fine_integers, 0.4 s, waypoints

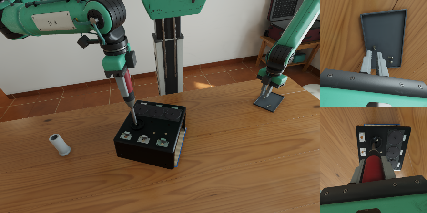R 514 -249 313, 0 1 -100, -97 26 0, 36. L 361 392 41, 0 0 -100, 94 34 0, 11. Camera 963 -194 624, -74 7 -67, 16 98 -8
51419,-24926,31345,-19054,24874,69,3605,36144,39204,4097,-18070,-25651,15,1133

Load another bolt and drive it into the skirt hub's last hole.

51390,-24931,31492,-19052,24872,72,37,36234,39147,3370,-17806,-25879,0,833
